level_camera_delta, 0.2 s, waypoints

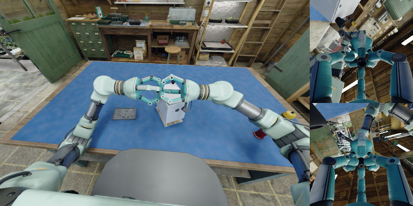R 19 278 333, -100 0 9, -6 -70 -71, 14, tips 0 -16 132, 13 7 133, -13 8 133. L 28 280 332, 100 0 -9, 8 -26 96, 34, tips 0 25 132, 22 -13 133, -21 -13 133. Base. Head 5 47. Camera 569, 0 73 68, 100 0 0

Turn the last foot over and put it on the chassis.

R500500500500500500486t500502499i493497495m507497496 L500500500500500500491t500495501i496503500m504503500
